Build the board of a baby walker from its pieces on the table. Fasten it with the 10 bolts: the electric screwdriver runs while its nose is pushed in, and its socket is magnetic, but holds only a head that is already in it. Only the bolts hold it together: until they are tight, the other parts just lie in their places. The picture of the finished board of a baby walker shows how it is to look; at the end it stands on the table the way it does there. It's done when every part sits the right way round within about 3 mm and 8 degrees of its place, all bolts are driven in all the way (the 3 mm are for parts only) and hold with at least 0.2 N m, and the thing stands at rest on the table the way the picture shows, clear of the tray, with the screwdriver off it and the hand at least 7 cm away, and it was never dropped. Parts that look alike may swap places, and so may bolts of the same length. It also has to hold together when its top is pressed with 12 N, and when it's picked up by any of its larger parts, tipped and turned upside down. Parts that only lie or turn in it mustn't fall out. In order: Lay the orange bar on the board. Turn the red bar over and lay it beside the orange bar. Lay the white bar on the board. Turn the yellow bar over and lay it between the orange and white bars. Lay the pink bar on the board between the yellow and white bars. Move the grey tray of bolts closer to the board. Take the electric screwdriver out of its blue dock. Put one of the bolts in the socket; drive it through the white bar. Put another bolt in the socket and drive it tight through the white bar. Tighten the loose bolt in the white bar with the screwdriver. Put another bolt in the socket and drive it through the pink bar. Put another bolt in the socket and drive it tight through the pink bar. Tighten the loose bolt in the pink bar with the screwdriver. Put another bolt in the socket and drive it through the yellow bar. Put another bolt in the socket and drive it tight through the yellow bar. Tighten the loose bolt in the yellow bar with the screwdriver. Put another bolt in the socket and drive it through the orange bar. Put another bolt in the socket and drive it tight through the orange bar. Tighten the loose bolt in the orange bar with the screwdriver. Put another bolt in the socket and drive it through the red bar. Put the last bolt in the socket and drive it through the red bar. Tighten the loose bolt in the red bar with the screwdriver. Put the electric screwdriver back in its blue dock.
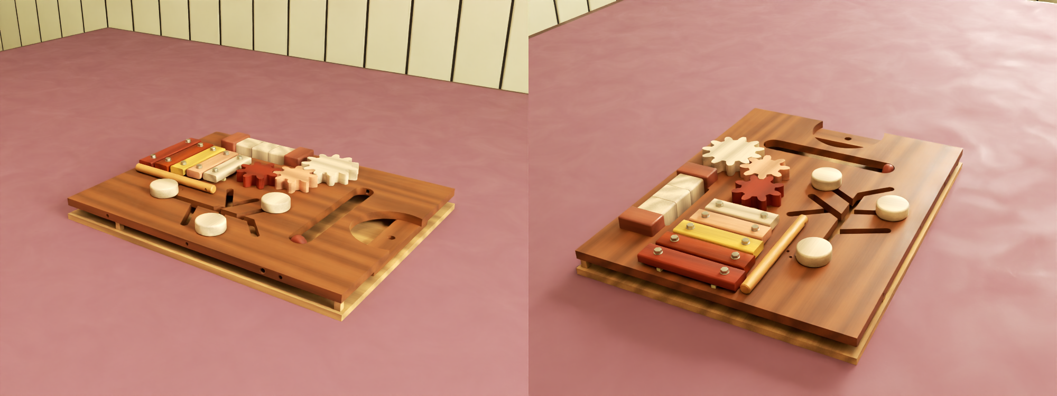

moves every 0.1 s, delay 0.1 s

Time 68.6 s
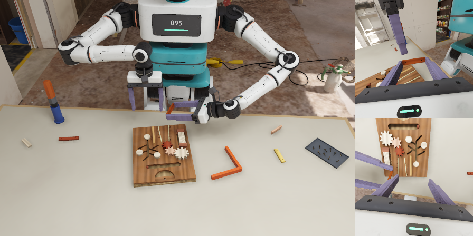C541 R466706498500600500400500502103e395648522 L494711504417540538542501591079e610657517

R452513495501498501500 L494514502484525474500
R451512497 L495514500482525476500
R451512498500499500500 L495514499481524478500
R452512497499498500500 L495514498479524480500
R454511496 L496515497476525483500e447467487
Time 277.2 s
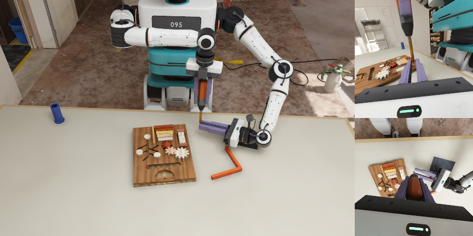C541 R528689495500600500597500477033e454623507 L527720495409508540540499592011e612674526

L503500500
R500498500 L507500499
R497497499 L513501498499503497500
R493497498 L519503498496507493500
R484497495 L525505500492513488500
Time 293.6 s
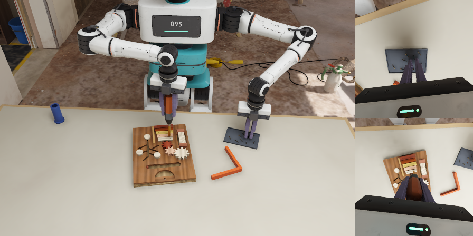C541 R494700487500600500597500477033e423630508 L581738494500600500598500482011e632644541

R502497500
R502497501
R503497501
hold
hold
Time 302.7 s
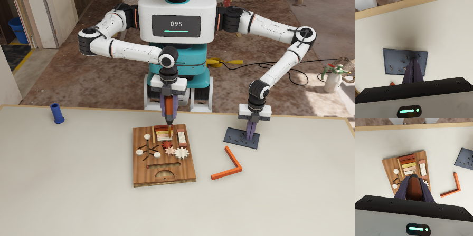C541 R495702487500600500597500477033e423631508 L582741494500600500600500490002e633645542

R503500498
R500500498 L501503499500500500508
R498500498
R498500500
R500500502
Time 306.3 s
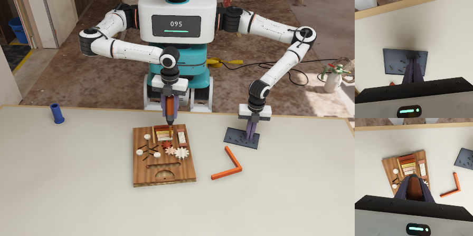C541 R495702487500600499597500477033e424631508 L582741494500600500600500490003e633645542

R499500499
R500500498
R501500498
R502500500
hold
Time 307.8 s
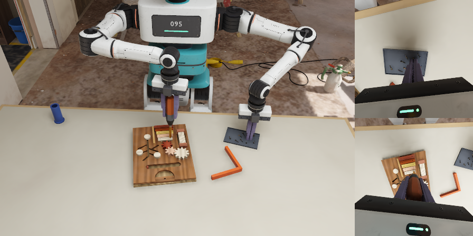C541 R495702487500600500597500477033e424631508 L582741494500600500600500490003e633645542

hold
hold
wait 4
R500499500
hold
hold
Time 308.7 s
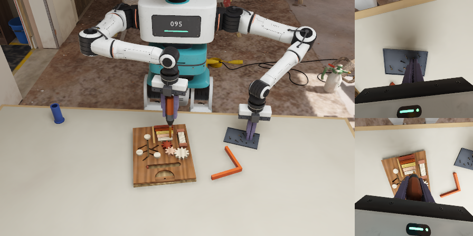C541 R495702487500600500597500477033e424631508 L582741494500600500600500490003e633645542

hold
hold
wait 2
R500499499
R500498498
R499498498
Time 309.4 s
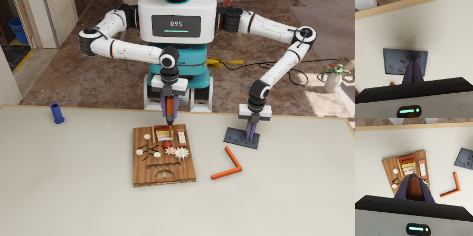C541 R495702487500600500597500477033e424631508 L582741494500600500600500490003e633645542

hold
R499499500
R500500502
R501500501
R502499499
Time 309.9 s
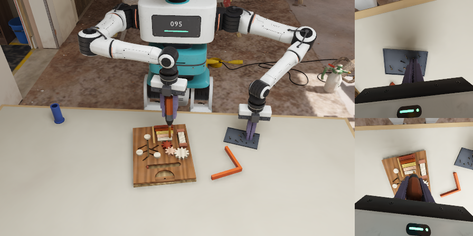C541 R495702487500600500597500477033e423631508 L582741494500600500600500490003e633645542

hold
R500499498
hold
R499500500
R500500502
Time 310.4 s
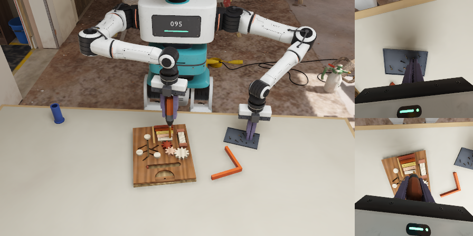C541 R495702486500600500597500477033e424631508 L582741494500600500600500490003e633645542

R501500503
hold
R501500500
R500499499
R500499499
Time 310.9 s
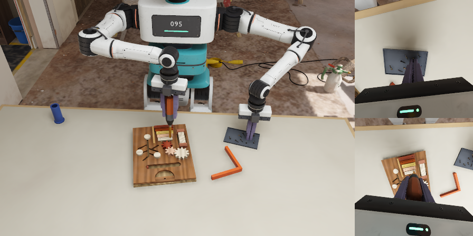C541 R495702487500600500597500477033e424631508 L582741494500600500600500490003e633645542

hold
hold
hold
R500499500
hold
hold
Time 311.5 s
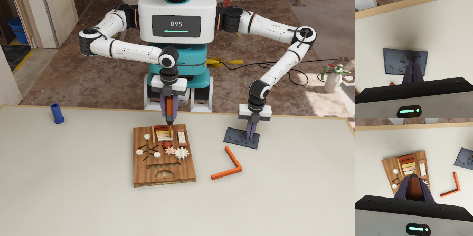C541 R495702487500600500597500477033e423631508 L582741494500600500600500490003e633645542

hold
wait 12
R500500499
R501500499
hold
R501500501
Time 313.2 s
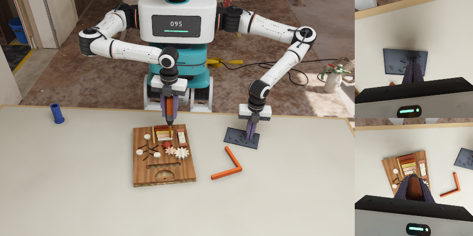C541 R495702487500600500597500477033e424631508 L582741494500600500600500490003e633645542

R500500502
R499500502
R498500501
R499500499
R501500498
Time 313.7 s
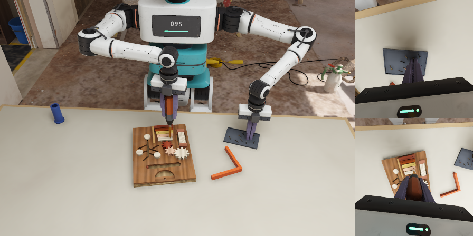C541 R495702487500600499597499477033e423631508 L582741494500600500600500490003e633645542

hold
R501499501
hold
R499499501
R499500500
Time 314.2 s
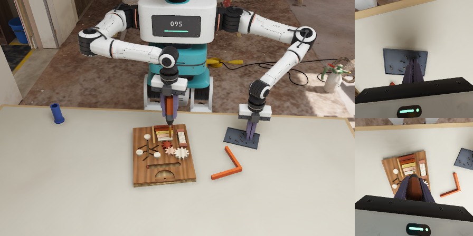C541 R495702487500600500597500477033e423631508 L582741494500600500600500490003e633645542

R499500499
R500501498
hold
R501501500
hold
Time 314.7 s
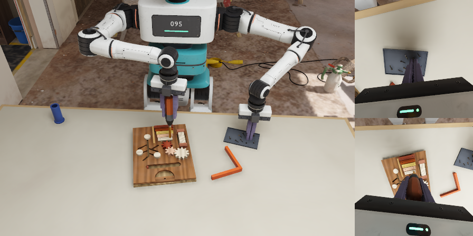C541 R495702487501600500597499477033e423632508 L582741494500600500600500490003e633645542

R500500500
R499500500
hold
hold
hold
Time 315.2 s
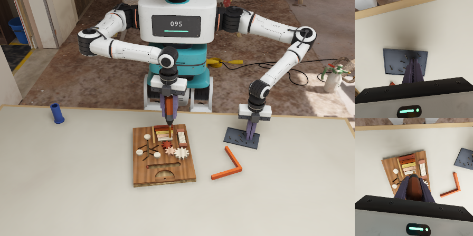C541 R495702487501600500597499477033e423632508 L582741494500600500600500490003e633645542

hold
hold
hold
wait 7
R500500499
R501500498
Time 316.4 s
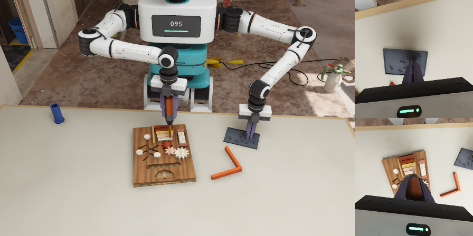C541 R495702487501600500597499477033e423632508 L582741494500600500600500490003e633645542

hold
hold
hold
R500500501
R501500501
R502500499
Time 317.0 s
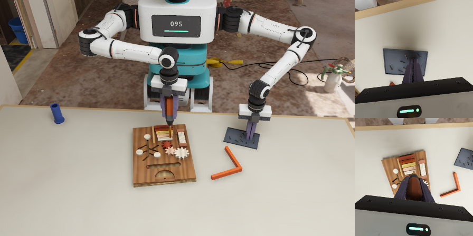C541 R495702487500600500597500477033e423632508 L582741494500600500600500490003e633645542

R502500498
R501500498
R499500498
R498500499
R499500500
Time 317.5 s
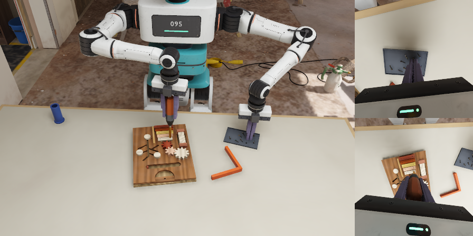C541 R495702486500600500597500477033e423632508 L582741494500600500600500490003e633645542

R500501501
R501501500
R501500499
R501500498
R500500498
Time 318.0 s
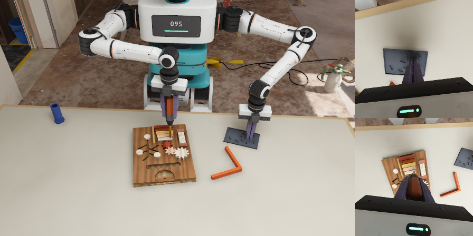C541 R495702487500600500597500477033e424632508 L582741494500600500600500490003e633645542

hold
hold
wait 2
R501500499
hold
hold
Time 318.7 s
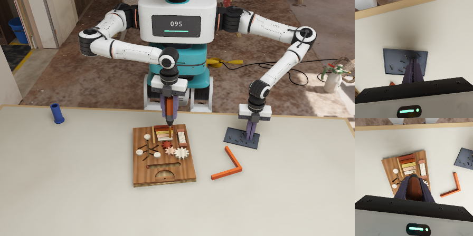C541 R495702487500600500597500477033e424632508 L582741494500600500600500490003e633645542

hold
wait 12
R501500500
R502500501
R502500502
R501500502
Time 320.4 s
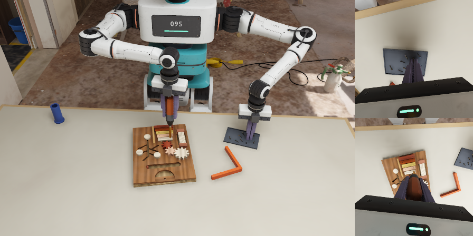C541 R496702487500600500597500477033e424631507 L582741494500600500600500490003e633645542

R500500501
R499500500
R500500498
R501500497
R502500499
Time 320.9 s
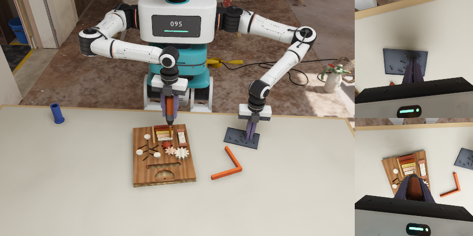C541 R495702487500600500597500477033e424632507 L582741494500600500600500490003e633645542

R503500500
R502500501
R500500501
R499500500
R499500499
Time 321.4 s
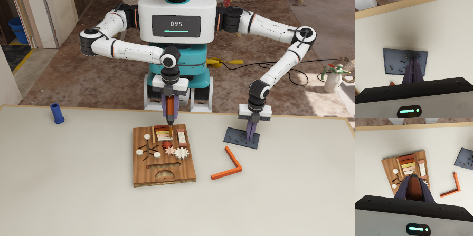C541 R496702487500600499597500477033e424632508 L582741494500600500600500490003e633645542

hold
R501500499
hold
R501500500
R501499501
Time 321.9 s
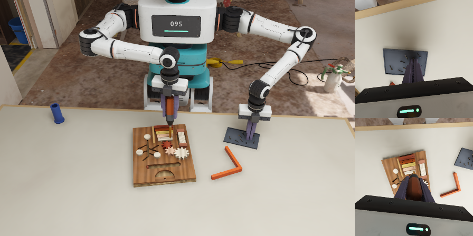C541 R496702487500600500597500477033e424632507 L582741494500600500600500490003e633645542

hold
hold
hold
hold
hold
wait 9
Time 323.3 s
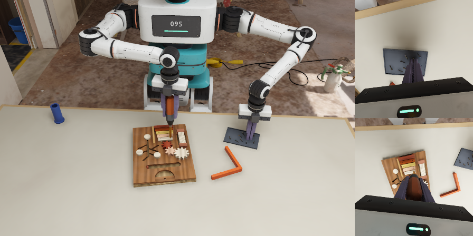C541 R496702487500600500597500477033e424632508 L582741494500600500600500490003e633645542

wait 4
R500499500
R500497499
R500495499
R501494500
R501494500
R501493500
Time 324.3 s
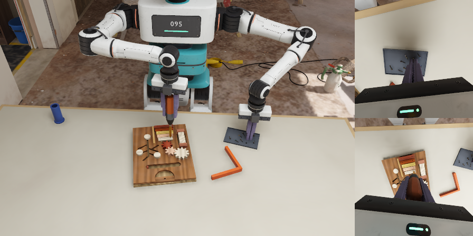C541 R496701487500600500597500477033e424631508 L582741494500600500600500490003e633645542

R500493500
R500493500
R500494499
R500495497
R499496496
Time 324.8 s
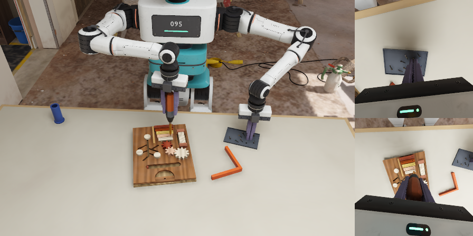C541 R496698487500600500597500477033e424629508 L582741494500600500600500490003e633645542

R498497496
hold
hold
hold
hold
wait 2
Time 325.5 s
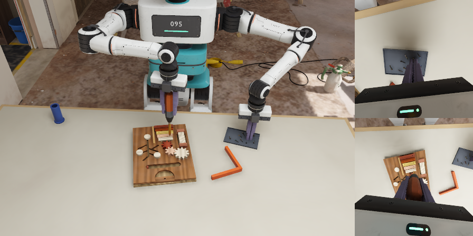C541 R495697486500600500597500477033e424629508 L582741494500600500600500490003e633645542

hold
hold
hold
hold
hold
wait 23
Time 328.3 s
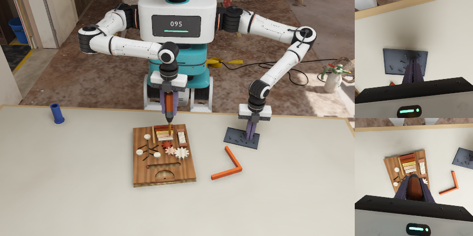C541 R495697486500600500597500477033e424629508 L582741494500600500600500490003e633645542

hold
hold
hold
hold
hold
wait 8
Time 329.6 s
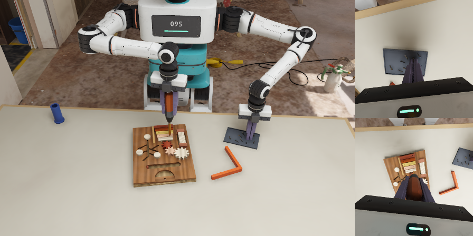C541 R495697486500600500597500477033e424629508 L582741494500600500600500490003e633645542

hold
hold
hold
hold
hold
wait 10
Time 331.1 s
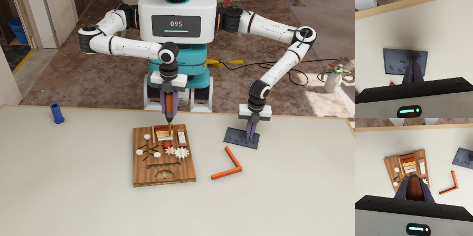C541 R495697486500600500597500477033e424629508 L582741494500600500600500490003e633645542

hold
hold
hold
hold
hold
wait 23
